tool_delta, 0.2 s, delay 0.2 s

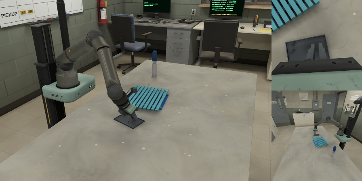R -19 690 1136, 39 85 35, 67 -1 -74, 11. Base. Camera 725, -1 42 91, 100 2 0

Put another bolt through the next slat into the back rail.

R498499500518519476500 B500500500
